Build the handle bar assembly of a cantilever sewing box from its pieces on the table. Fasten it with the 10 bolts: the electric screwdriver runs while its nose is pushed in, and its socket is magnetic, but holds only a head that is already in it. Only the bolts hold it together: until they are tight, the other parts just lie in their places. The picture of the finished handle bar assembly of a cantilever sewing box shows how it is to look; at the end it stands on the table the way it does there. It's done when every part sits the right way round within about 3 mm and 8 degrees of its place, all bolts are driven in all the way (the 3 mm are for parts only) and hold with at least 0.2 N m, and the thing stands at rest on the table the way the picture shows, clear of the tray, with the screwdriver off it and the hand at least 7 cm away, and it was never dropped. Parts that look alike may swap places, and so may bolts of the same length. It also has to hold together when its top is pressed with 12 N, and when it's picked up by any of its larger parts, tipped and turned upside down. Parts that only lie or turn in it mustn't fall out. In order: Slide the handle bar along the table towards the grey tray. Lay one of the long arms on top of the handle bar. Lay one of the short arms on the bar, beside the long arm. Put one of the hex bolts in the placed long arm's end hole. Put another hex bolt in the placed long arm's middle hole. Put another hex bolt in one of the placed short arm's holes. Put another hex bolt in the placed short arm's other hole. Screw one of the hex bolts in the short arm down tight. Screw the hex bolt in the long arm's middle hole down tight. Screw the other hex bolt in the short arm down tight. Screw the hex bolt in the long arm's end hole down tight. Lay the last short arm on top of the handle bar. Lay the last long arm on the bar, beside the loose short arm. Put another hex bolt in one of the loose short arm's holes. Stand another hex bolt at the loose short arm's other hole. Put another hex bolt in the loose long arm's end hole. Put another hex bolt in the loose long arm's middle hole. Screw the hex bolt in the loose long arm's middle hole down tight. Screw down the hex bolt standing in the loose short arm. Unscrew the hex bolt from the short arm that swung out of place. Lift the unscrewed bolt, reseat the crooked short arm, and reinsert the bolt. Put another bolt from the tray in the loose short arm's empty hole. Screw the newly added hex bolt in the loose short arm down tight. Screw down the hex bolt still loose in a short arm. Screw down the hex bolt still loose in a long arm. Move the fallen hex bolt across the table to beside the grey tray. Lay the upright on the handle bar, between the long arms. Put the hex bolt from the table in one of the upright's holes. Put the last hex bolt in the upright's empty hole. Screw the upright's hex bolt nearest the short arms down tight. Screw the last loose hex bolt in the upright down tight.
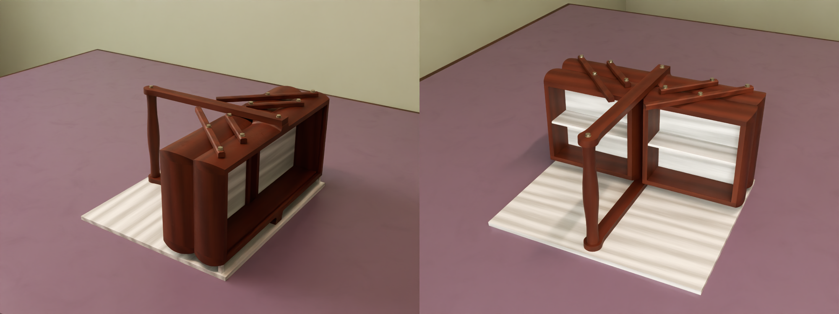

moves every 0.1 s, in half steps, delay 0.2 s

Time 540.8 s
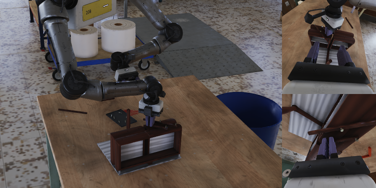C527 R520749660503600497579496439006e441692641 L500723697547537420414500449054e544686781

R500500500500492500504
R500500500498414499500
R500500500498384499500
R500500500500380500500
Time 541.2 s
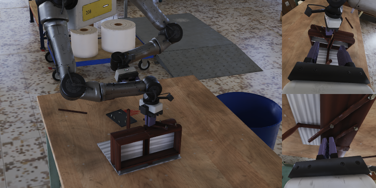C527 R520749660503600497583496444006e440693642 L500723697548537420414500449054e544686781

R500500500500380500500e518464465
R500500500500380500500
R498500499500382500500
R500500500500380500500
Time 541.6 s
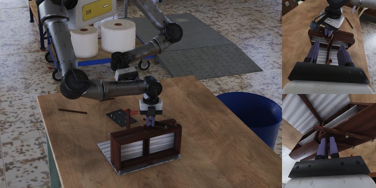C527 R521749661504600500595496530010e443686635 L500723697548537420414500449054e544686781

R500500500500380500500e521464473
R500500500502382501500
R501498498502382501500
R502498501500382500500
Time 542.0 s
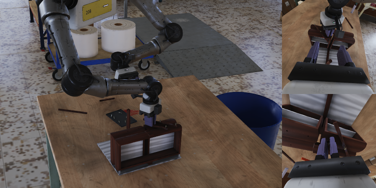C527 R520749663503600504536496593010e447679629 L500723697548537420414500449054e544686781

R500500500500380500500e523466483
R500500500500380500500
R501500498500380500500
R500500500500382500500
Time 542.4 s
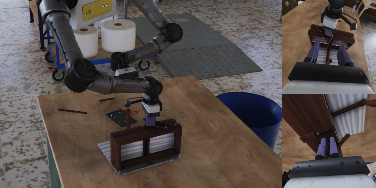C527 R519749664499600504440496580010e452672626 L500723697548537420414500449054e544686781

R500500500500382500500
R500500500500380500500e522468490
R500500500500380500500
R500500500500382500500
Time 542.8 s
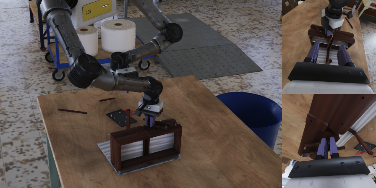C527 R517749663497600501401496514010e456666624 L500723697548537420414500449054e544686781

R499500502500382500500
R500500500500380500500e524470497
R500500500500380500500
R500500500500382500500
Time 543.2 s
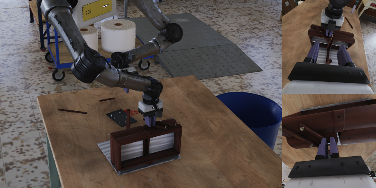C527 R517749662497600498427496432010e460660622 L500723697548537420414500449054e544686781

R499500502500382500500
R502500501500380500490
R502500501500380500500e524472506
R501500498500400500500
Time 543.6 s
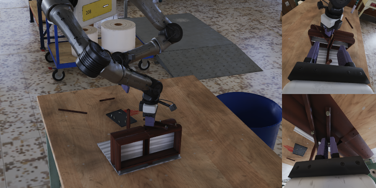C527 R518749660501600496519496402010e465654622 L500723697548537420414500449054e544686781

R500500500500446500500
hold
R500500500500498500500
hold
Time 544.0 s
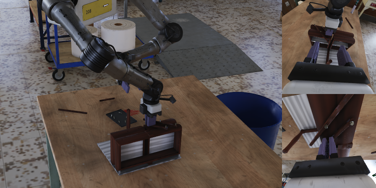C527 R519749660502600496552496415006e467651623 L500723697548537420414500449054e544686781

hold
hold
hold
hold
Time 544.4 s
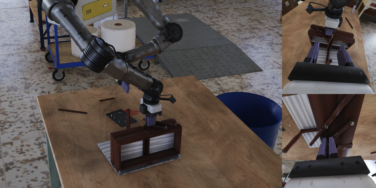C527 R519749660502600496552496415006e467651623 L500723697548537420414500449054e544686781

hold
hold
hold
R500502500500532500500
R500502500500580500500
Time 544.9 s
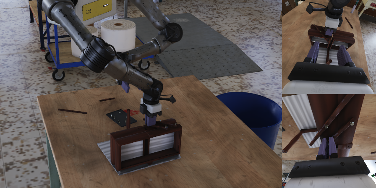C527 R519749660502600496549496413006e467651623 L500723697548537420414500449054e544686781

R500502500500608500500
R500502500500618500500e483524498
R499502502500620500500
R499502502500620500500
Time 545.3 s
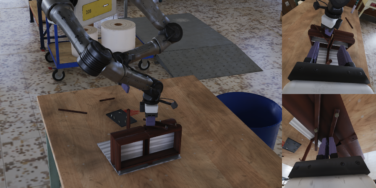C527 R518749660499600496472496404006e464656623 L500723697547537420414500449054e544686781

R499502502500620500500
R499502502500620500500e482524503
R499502502501618498500
R499502502503618500500
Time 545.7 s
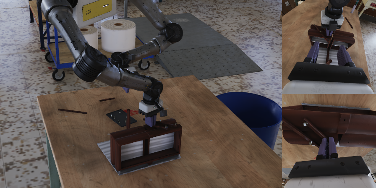C527 R517749662497600499407496462006e459661623 L500723697548537420414500449054e544686781

R499502502502618501500
R500502503502618501500
R502502501500620500500e484526510
R502502501500620500500
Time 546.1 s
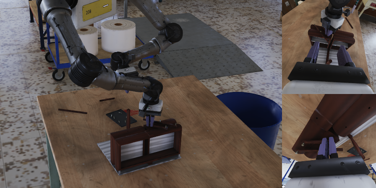C527 R518749663497600503412496548006e454668624 L500723697547537420414500449054e544686781

R502502501500620500500
R502502501500618500500
R500502500500618500500e481528513
R500502500498620499500
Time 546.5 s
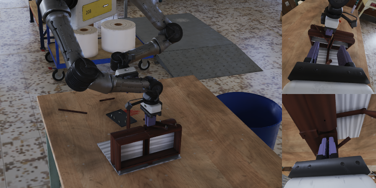C527 R520749664500600504483496598006e450674627 L500723697547537420414500449054e544686781

R500502500498618499500
R500502500500618500500
R501502498500620500500e483530522
R501502498500620500500
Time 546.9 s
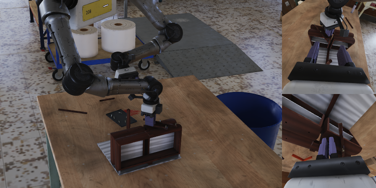C527 R521749663503600503557496582006e446681631 L500723697547537420414500449054e544686781

R501502498498618499500
R500502497498618499500e482532527
R500500497500620500500
R500500497500620500500
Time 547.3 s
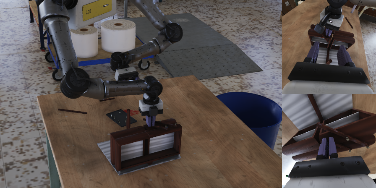C527 R521749661504600499600496495006e443688636 L500723698548537420414500449054e544686781

R500500497500618500500e487532536
R498500499500618500515
R498500499500558500504
R500500500499460502500
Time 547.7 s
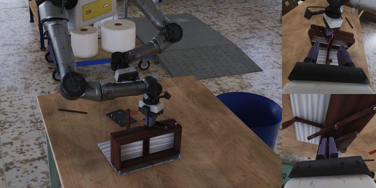C527 R519749660502600497563496422006e439695645 L500723698548537420414500449054e544686781

R500498500499398502500e516468461
R502502501500382500500
R500500500501380498500
R499500502503380500500e515464465
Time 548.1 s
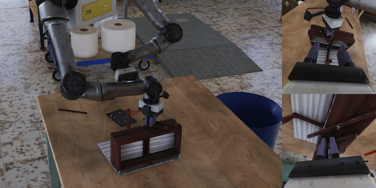C527 R521749660504600498596496471010e441691639 L500723697548537420414500449054e544686781

R500500500502382501500
R501498498500382500500
R499498502500380500500
R499500502500380500500e520464475
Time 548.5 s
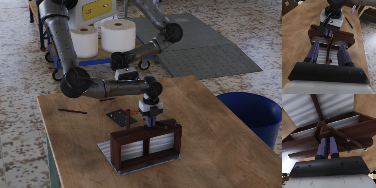C527 R521749662504600502575496566010e445683633 L500723697548537420414500449054e544686781

R500500500500382500500
R501500498500382500500
R500500500500382500500
R500500500500380500500
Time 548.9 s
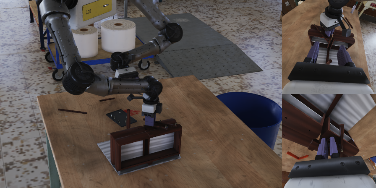C527 R520749664502600504507496600010e449676628 L500723697548537420414500449054e544686781

R500500500500380500500e525466484
R500500500499382502500
R500498500499382502500
R499500502502382501500
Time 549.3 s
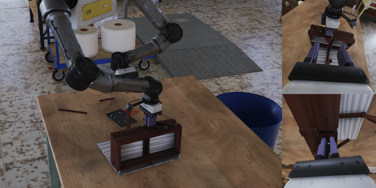C527 R518749664498600502419497559010e453669625 L500723697548537420414500449054e544686781

R500500500502380501500
R501498498500380500500e524468494
R502500501500382500500
R502500501500382500500
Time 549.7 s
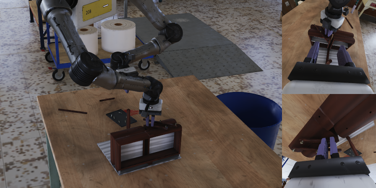C527 R517749662496600500404496474010e458663623 L500723697548537420414500449054e544686781

R500500500500382500500
R498500499500380500500e521470497
R500500500500380500500
R502500501500382500490
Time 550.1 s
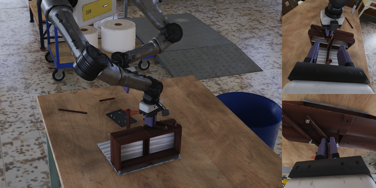C527 R517749661498600497450496413010e462657623 L500723697548537420414500449054e544686781

R500500500500382500500
R500500497500382500500
R500500500502412501500
R500500500500460500500
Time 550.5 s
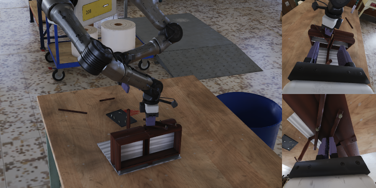C527 R519749660502600496544496410006e466652623 L500723697548537420414500449054e544686781

R500500500500490500500
hold
hold
hold
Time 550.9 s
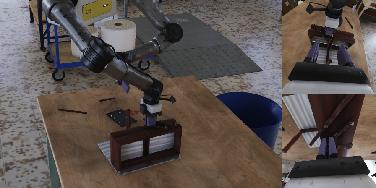C527 R519749660502600497552496415006e467651623 L500723697548537420414500449054e544686781

hold
hold
hold
hold
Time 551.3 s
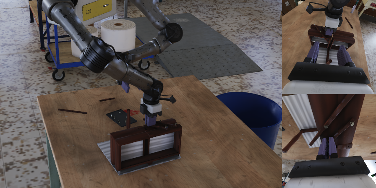C527 R519749660502600497552496415006e467651623 L500723697548537420414500449054e544686781

hold
R500500500500506500500
R500502500500544500500e497504500
R500502500500590500500
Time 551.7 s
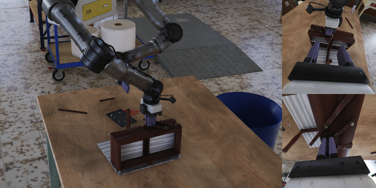C527 R519749660502600497551496414006e467652623 L500723697548537420414500449054e544686781

R499502502500614500500
R499502502500620500500
R499502502500620500500
R499502502500618500500e483524501
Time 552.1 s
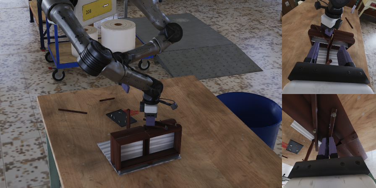C527 R518749661498600497466496406006e463656623 L500723697548537420414500449054e544686781

R500502503500618500500
R502502501500620500500
R502502501501620498500
R500502503501620498500e480526504
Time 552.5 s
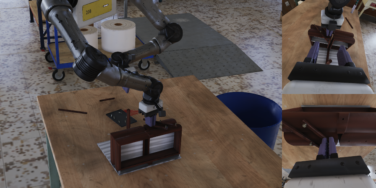C527 R517749662496600499405496468006e459662623 L500723697547537420414500449054e544686781

R500502503501618498500
R502502501502618501500
R502502501502618501500
R502502501500620500500
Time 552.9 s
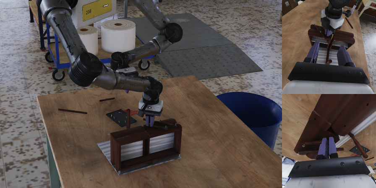C527 R518749663497600503416496554006e455668624 L500723697547537420414500449054e544686781

R500502503500620497500e481528510
R499502502500618497500
R499502502500618500500
R500502503502620501500
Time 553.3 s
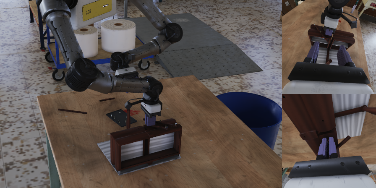C527 R520749664501600504489496599006e450674626 L500723697547537420414500449054e544686781

R500502503500620500500
R502502501500618500500e483528520
R500502500500618500500
R500502500501620498500
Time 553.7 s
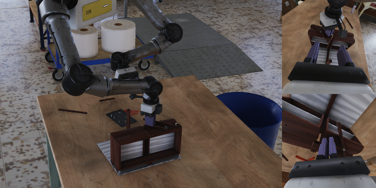C527 R521749662503600502571496570006e446681631 L500723697548537420414500449054e544686781

R500502500500618500500e480532525
R500502500500618500500
R500502500500618500500
R500502500498618499500e485532535
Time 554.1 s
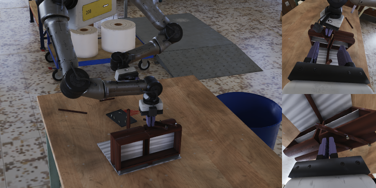C527 R521749661504600500600496500006e443688637 L500723697548537420414500449054e544686781

R500502500499620502500
R500502500500608500514
R499500502500530500504e496508507
R500500500500438500500
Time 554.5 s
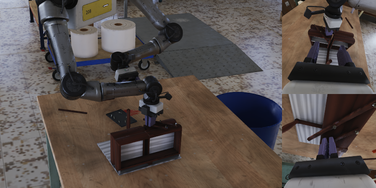C527 R519749660502600497562496422006e439695645 L500723697547537420414500449054e544686781

R498500499500390500500
R500500500500380500500e514464459
R500500500500382500500
R500500500500382500500
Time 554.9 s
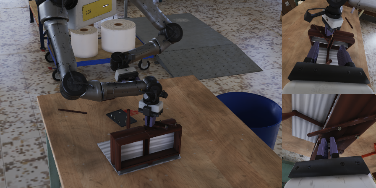C527 R520749660504600499597496478010e442690638 L500723697547537420414500449054e544686781

R500500500500382500500e516464469
R500500500500380500500
R501500498500382500500
R499500502502382501500
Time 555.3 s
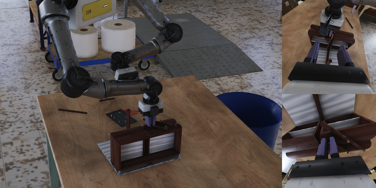C527 R521749662504600502571496570010e445682632 L500723697548537420414500449054e544686781

R499500502502382501500e520466477
R500500500500382500500
R501498498500382500500
R502500501500382500500
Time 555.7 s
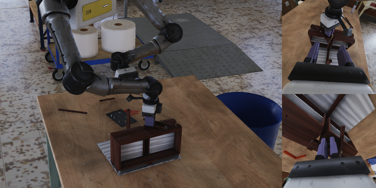C527 R520749664501600504490496599010e449675627 L500723697548537420414500449054e544686781

R503498500500382500500e522466487
R501498498500380500500
R500500500500380500500
R499500502500382500500
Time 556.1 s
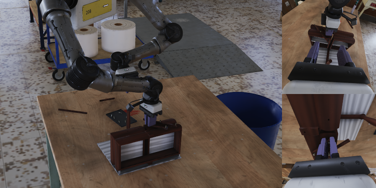C527 R519749664498600503423497563010e454669625 L500723697548537420414500449054e544686781

R499500502500382500500
R500498500500382500500e525468493
R500500500500382500500
R500500500500382500500
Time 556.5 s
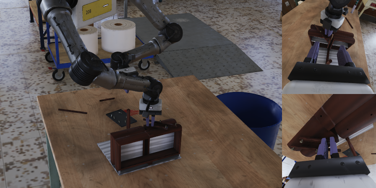C527 R517749662497600500405497469010e458663623 L500723697547537420414500449054e544686781

R500500500499382502500
R500500500500382500500
R500500500500382500500e523472501
R500500500500380500490
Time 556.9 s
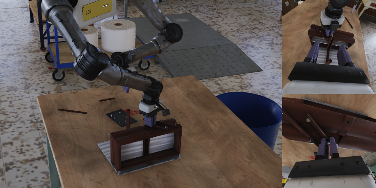C527 R517749661498600497454496411010e462657622 L500723697548537420414500449054e544686781

R503500500500382500500
R501500498500388500500
R500500500500426500500
R499500502500470500500
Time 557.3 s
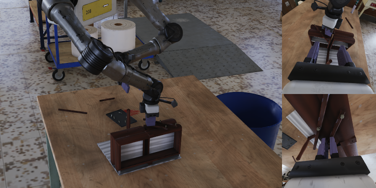C527 R519749660502600496545496411006e467652623 L500723697548537420414500449054e544686781

hold
hold
hold
hold
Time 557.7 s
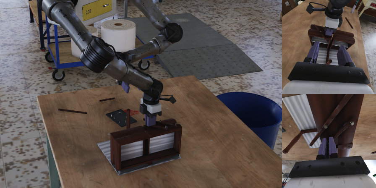C527 R519749660502600496550496414006e467651623 L500723697548537420414500449054e544686781

hold
hold
hold
hold
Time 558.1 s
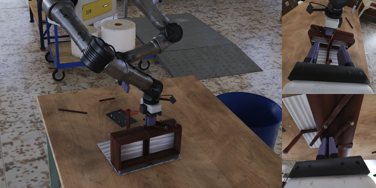C527 R519749660502600496550496414006e467651623 L500723697548537420414500449054e544686781

hold
R500500500500524500500
R499502502500570500500e493510499
R499502502502604501500
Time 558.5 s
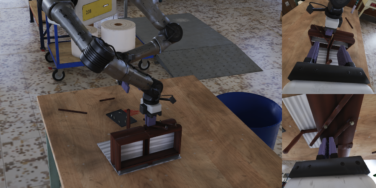C527 R519749660502600496544496410006e467652623 L500723697548537420414500449054e544686781

R500502500502616501500
R500502500500620500500
R499502502500620500500
R499502502500620500500e483524501
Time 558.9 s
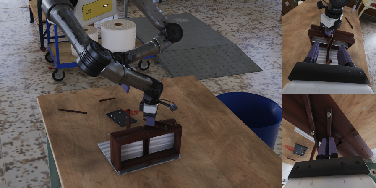C527 R518749661498600497463496407006e463657623 L500723697547537420414500449054e544686781

R499502502500618500500
R500502503502618501500
R500502503502618501500
R500502503500620500500
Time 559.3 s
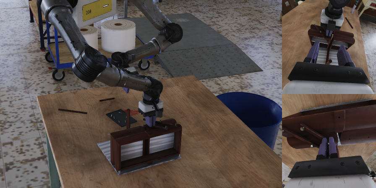C527 R517749662496600499405496470006e459662623 L500723697547537420414500449054e544686781

R500500503501620498500e481526507
R500500503501620498500
R500502500500620500500
R500502500502618501500
